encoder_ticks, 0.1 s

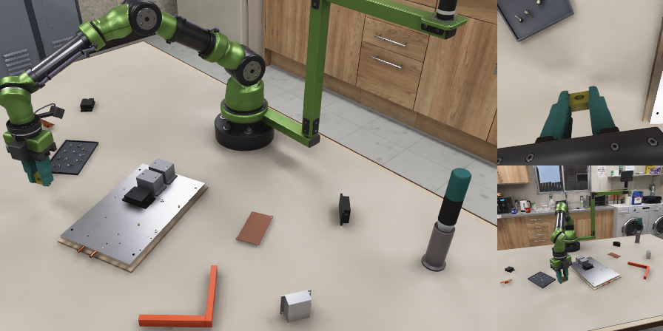R joints 13 50 5 65 -25 76 -58, 542 -101 69, 1 0 -100, -48 88 -1, 26. Camera 781 890 757, -54 -60 -59, -74 67 0
2196,2622,2101,2783,1760,2915,1383,26

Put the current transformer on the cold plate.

2178,2589,2083,2836,1786,2896,1493,1
